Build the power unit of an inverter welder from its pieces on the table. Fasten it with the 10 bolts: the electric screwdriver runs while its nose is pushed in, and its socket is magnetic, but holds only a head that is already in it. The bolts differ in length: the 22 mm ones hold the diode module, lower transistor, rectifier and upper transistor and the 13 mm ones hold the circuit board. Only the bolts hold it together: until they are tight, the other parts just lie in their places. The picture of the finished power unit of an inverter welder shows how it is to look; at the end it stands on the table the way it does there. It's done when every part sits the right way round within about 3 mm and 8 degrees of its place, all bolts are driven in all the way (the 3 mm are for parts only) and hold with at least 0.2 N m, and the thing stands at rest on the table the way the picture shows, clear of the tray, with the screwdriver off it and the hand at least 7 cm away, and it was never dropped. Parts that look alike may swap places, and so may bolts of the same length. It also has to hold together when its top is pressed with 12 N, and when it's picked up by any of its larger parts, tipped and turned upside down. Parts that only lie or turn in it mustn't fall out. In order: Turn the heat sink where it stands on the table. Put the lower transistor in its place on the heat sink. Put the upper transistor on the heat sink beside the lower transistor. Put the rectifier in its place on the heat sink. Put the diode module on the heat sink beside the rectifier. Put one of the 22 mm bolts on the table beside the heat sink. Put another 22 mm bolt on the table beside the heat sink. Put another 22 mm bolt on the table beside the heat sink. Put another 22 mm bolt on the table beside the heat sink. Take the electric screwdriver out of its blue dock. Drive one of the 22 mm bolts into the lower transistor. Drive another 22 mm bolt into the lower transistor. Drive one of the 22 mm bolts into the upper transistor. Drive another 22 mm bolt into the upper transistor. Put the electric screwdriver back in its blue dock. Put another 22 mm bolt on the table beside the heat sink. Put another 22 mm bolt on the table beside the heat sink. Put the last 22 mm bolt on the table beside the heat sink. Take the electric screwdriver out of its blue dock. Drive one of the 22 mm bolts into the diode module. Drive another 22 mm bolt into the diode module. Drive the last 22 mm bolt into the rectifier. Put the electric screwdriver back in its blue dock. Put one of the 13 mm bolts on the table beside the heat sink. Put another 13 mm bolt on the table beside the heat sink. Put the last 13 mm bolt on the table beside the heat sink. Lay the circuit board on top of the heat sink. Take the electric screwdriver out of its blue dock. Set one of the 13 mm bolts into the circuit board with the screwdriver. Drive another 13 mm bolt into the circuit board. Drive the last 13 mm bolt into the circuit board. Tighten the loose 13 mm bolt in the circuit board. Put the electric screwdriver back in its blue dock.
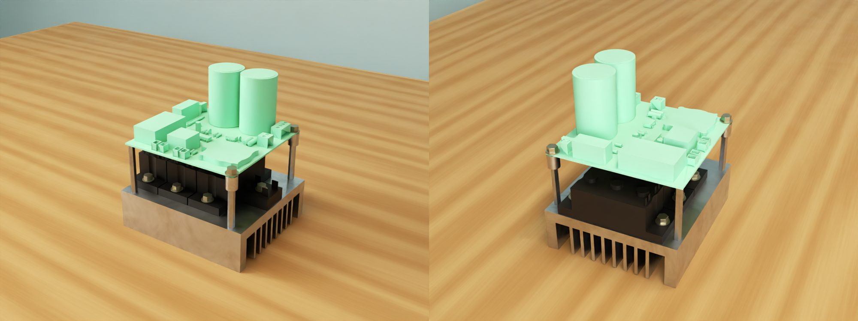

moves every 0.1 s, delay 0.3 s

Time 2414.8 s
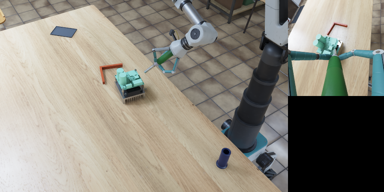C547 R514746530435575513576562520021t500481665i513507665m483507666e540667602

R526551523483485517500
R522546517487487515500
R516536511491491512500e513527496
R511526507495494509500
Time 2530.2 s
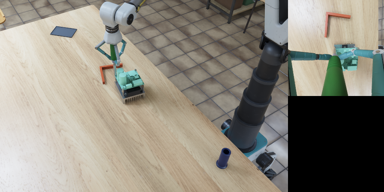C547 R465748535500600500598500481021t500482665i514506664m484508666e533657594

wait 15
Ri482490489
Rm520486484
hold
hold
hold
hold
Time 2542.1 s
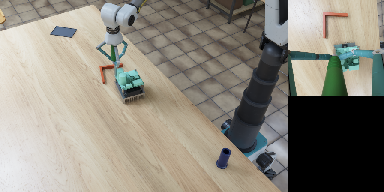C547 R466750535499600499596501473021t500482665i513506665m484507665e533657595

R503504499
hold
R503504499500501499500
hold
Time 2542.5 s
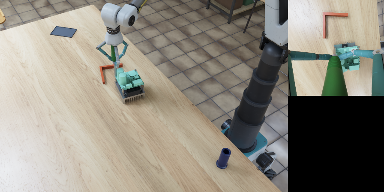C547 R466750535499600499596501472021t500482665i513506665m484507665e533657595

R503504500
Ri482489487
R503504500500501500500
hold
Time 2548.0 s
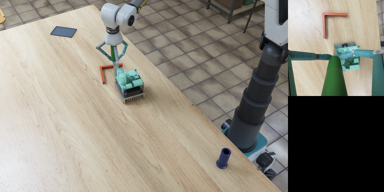C547 R466750535499600500596501471021t500481665i513506665m484507665e533657594

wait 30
R502498498
R501495498
R501490499
R501483499
R502473499i481490485
R504465500
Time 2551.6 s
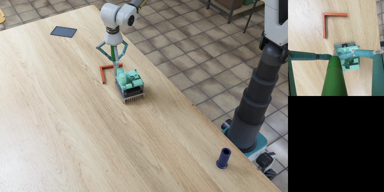C547 R466750535500600500596500471021t500481665i513506665m484507666e533657594

R510466503
R516469506500498500500m519486486
R526476511500497500500i483488485
R536483515500496500500
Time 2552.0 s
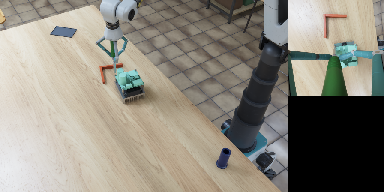C547 R466742535499600499596501470021t500481665i512507665m483506666e533655596

R545491519501495500500m519487486
R548496520501494500500t500517491
R544502518501494499500
R537508515500495499500t500517490
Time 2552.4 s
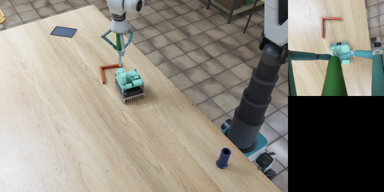C547 R475735538498600499596501474021t500481665i512507665m483506666e536651604

R526516509500497499500t500518490
R516522505
R508524502t500517490
R504522501i484488485m520487486
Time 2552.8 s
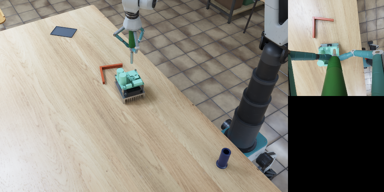C547 R488737544498600500598501480021t500481665i512507665m483506666e543649614

R502516500
R502511500i484487485
R502505499
Rm519488486
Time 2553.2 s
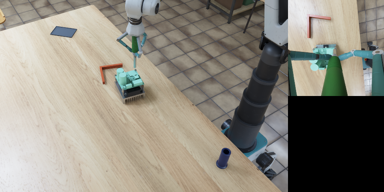C547 R491745545499600500598501481021t500481665i512507665m483506666e544650616

hold
hold
hold
hold
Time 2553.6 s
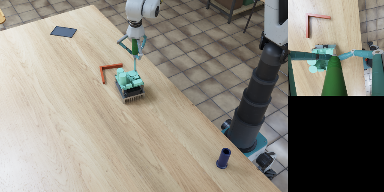C547 R491747545499600500598501481021t500481665i512506665m483507666e544651615

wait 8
Ri484487485
Rm520488486
hold
hold
Rt500518490
hold
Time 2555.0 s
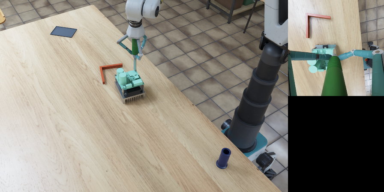C547 R491747545499600500598501481021t500481665i513506665m484507666e544651615

hold
hold
hold
hold
hold
hold
hold
hold
hold
hold
Rm519488487
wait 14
Ri484487485
hold
hold
hold
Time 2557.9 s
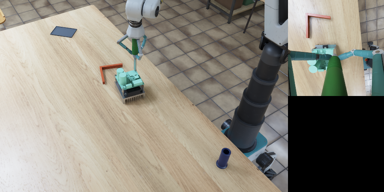C547 R491747545499600500598501481021t500481665i513506665m484507666e544651615

hold
hold
hold
hold
hold
hold
hold
hold
hold
hold
hold
hold
hold
hold
hold
hold
Rm519487487
hold
Rt500517490
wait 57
Rt500517491m518486487
hold
hold
hold
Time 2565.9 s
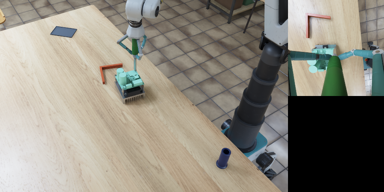C547 R491747545499600500598501481021t500481665i513506665m484507666e544651615

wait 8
R502497500
R502497501
R503497501
R503497501
R503497501
R503498501
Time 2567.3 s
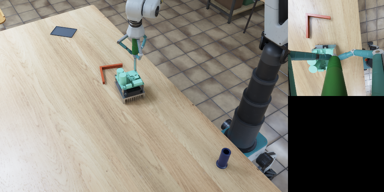C547 R491747545499600500598501481021t500481665i513506665m484507666e544651616

R502499500
R502501500
R502501499
R502501499e499498499
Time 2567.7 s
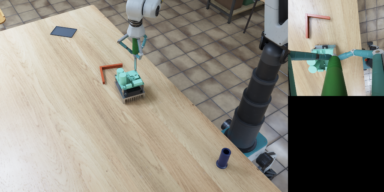C547 R491747546499600500598501481021t500481665i513506665m484507666e545651616

R502501499
R502502500
R502503500
R502504500
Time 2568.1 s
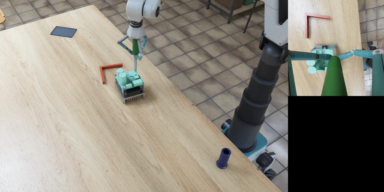C547 R491748546499600500598501481021t500481665i513506665m484507666e545651616

hold
hold
hold
R501500499t500517491m519487487
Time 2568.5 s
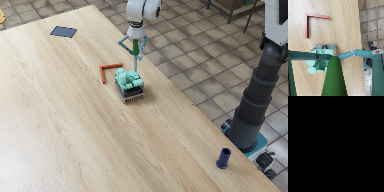C547 R492749546499600500598501481021t500481665i513506664m484507666e544651616

hold
hold
hold
Rt500517490
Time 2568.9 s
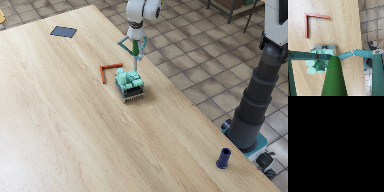C547 R492749546499600500598501481021t500481665i513506664m484507666e544651616

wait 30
R502501500
hold
hold
R501501500500501500500
hold
R502502500
hold
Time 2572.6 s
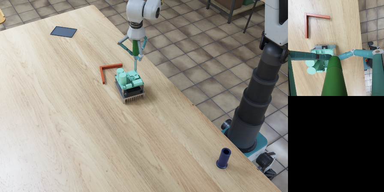C547 R492749546499600500598501481021t500481665i513505664m484507666e544651616

R502502500500501500500
hold
R502502500
R503502500500501500500
hold
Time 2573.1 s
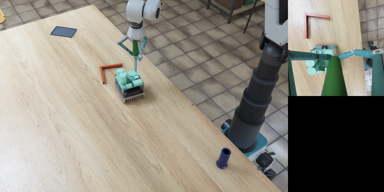C547 R492750546499600500598501480021t500481665i513505664m484507666e544651615

hold
R503502500500501500500
Rt500517491
hold
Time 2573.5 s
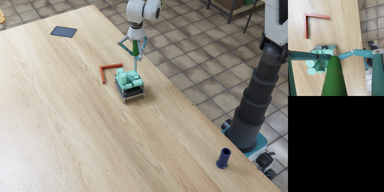C547 R492750546499600500598501479021t500481665i513505664m484507666e544651616

R504502500
R504502500501501500500
hold
R503502500500501499500
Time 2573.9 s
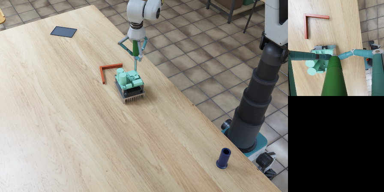C547 R492750546498600500598501478021t500481665i513505664m484507666e545651616

R503502500500501499500
hold
hold
R503503500500501499500i483489486
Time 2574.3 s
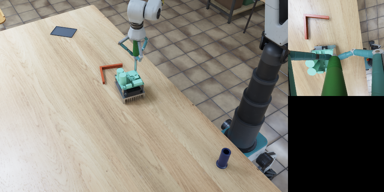C547 R492750546498600500597502477021t500481665i513505664m484507666e545651616

hold
hold
R504503500500501500500m518486487
hold
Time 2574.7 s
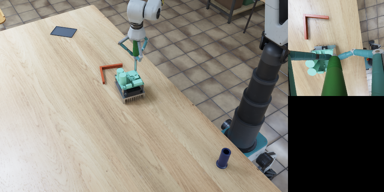C547 R492750546498600500597502476021t500481665i513505664m484507666e544651616

R505503501501502499500t500517491i480493486
R502497501500500500500m513483488
R501497499m516485487
Rt500518490
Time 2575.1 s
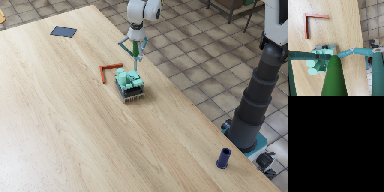C547 R491750545498600499597502476022t500481665i517501664m488509666e545651616

R501500499t500519489
hold
Rt500518490
hold
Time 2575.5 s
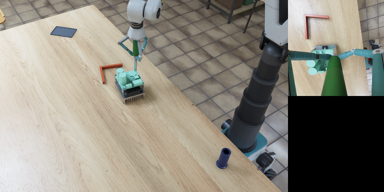C547 R491750545498600499597502476021t500481665i514505665m484507666e545651616

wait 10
Ri481491485
hold
hold
Rt500518489
hold
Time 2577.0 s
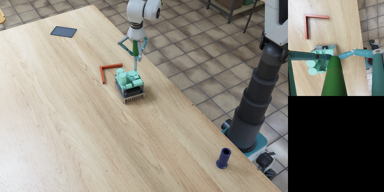C547 R491750545498600499597502476021t500481665i514505664m484507666e544651616

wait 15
Ri481491485
Rm517484487
hold
hold
Rt500518490
hold
hold
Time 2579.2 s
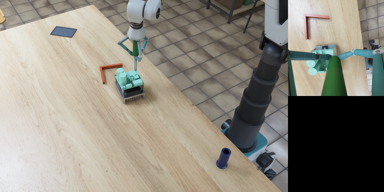C547 R491750545498600499597502476021t500481665i514505664m484507666e544651616

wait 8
Ri481492485
hold
hold
hold
hold
hold
hold
hold
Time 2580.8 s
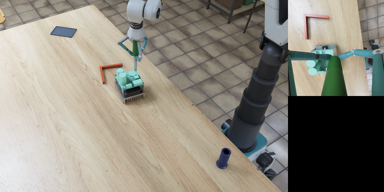C547 R491750545498600500597502476021t500481665i514505664m484507666e544651616

hold
hold
hold
hold
hold
hold
hold
hold
Ri480491485
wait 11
R502498499
R502496499
R502492499
R502487499m518485487
R501478499
R502469499
R503465498i482490485m519486487
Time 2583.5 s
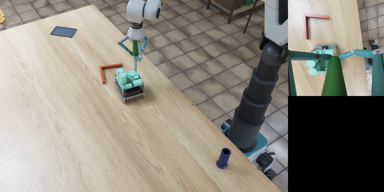C547 R492750545498600500597501476021t500481665i513506665m483506666e545651616

R505463495m520487487
R510464488
R516467480
R525475469
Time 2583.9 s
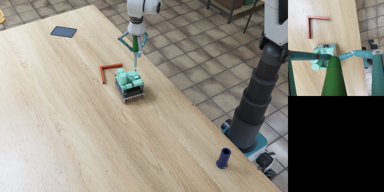C547 R491742545498600499597502476021t500481665i512507664m482505666e545649617

R532483460i483489485
R537490453
R540495449m520488487e483509473
R541498446
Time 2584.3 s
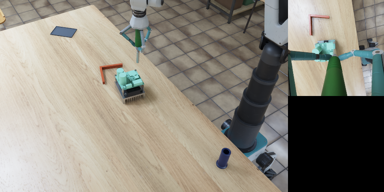C547 R496731539498600499597502476021t500481665i512507664m482505666e544647616

R540499445500500499500
R539501444m520488487
R537501443500500499500
R537503444
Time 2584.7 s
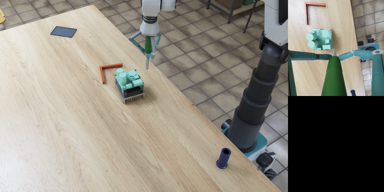C547 R508729523498600499597502476021t500481665i512506664m482506666e539650608

R538504444
R540505446m521488487
R542506447i483488485e491515449
R544506449
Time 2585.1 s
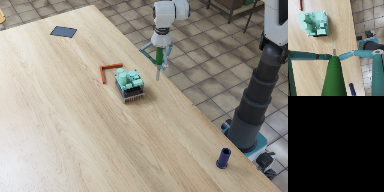C547 R520731504499600500597501476021t500481665i512506664m483506666e532656592

R545506450
R547506451
R547505452
R547504452
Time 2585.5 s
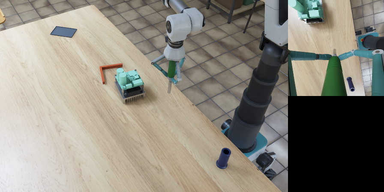C547 R533733486499600500597501476021t500481665i513506664m483506666e528662575

R546504451
R545505450
R544506449
R543506449500500500500
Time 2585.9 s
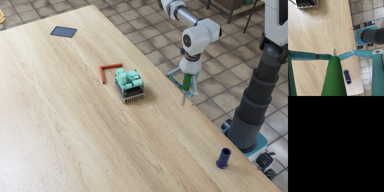C547 R548735469499600500597501476021t500481665i513506664m483506666e528667556

R543506448m521488487
R543506448
R542505448
R541505449
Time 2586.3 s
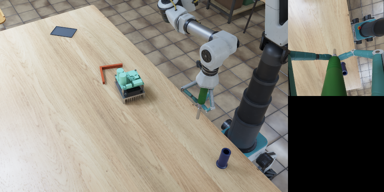C547 R562738452499600500597501476021t500481665i513506664m483506666e532672536

R540505451499500499500e528499450
R535504457
R529503464
R521502474
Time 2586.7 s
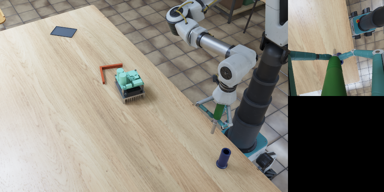C547 R575741435499600500597501476021t500481665i513506664m483507666e541674516

R515500483
R508499491m521488486
hold
hold
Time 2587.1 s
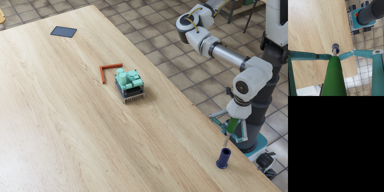C547 R585742421500600500597500476021t500481665i513506664m483507666e549673503

hold
hold
hold
hold
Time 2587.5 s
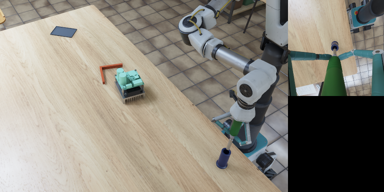C547 R587743419500600500597500476021t500481665i513506664m483507666e550673501

Ri483488485
R502498500
hold
R502498500501500501500m521488486
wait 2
